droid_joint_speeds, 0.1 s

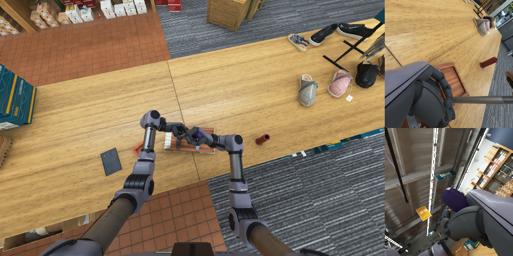R joints 2 -6 92 111 -86 -15, 369 35 1074, -53 83 19, 78 39 49, 0, tips 35 64 103, 21 39 66, 5 38 66, -11 34 62, -26 31 59. L joints 22 -4 67 52 -94 10, 454 36 885, -68 -66 -33, -72 49 49, 0, tips 16 -41 107, 21 -51 109, 5 -43 68, -12 -41 60, -27 -39 55. Torso joints 558. Base. Head 0 69. Camera 216 0 1645, 36 0 -93, 0 -100 0

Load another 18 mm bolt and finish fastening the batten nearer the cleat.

[0.00, 0.00, 0.00, 0.00, 0.00, 0.00, 1.00, 0.000, 0.000, 0.000, 0.000, 0.000, 0.000, 0.000, 0.000, 0.000, 0.000, 0.000, -0.009, 0.000, 0.000, 0.000, 0.38, -0.09, -0.59, -0.26, -0.26, -0.28, 1.00, 0.000, 0.000, 0.000, 0.000, 0.000, 0.000, 0.000, 0.000, 0.000, 0.000, 0.000, 0.000, 0.000, 0.000, 0.000, 0.000, 0.000, 0.000, 0.00, 0.00, 0.00]
